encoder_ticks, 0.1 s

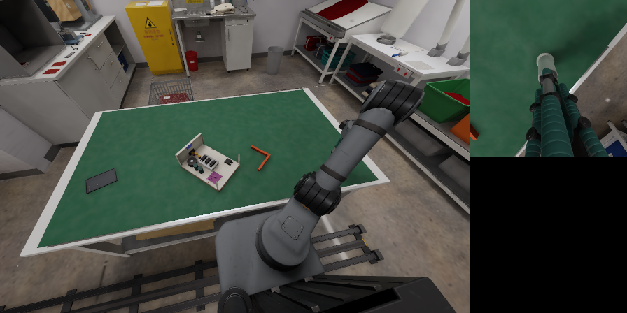R joints 55 1 34 94 -17 61 -56, 368 -457 132, 0 0 -100, -28 -96 0, 30. Torso joints 707. Base. Camera 12 153 773, 58 -13 -80, -22 -98 0
2678,2058,2435,3117,1858,2741,1406,30,707,0,0,2048

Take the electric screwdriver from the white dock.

2679,2057,2425,3112,1852,2757,1402,0,707,0,0,2048
